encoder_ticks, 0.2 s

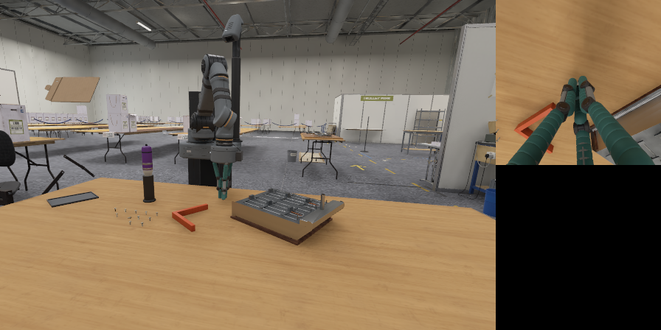R joints -27 -10 32 125 -10 27 -26, 446 248 789, 1 -2 -100, -86 52 -2, 6. Torso joints 682. Base. Camera 1299 503 1086, -97 -18 -19, -19 98 2
1741,1936,2408,3475,1937,2352,1748,6,682,0,0,2048

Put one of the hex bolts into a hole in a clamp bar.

1740,1933,2381,3460,1927,2403,1734,0,682,0,0,2048
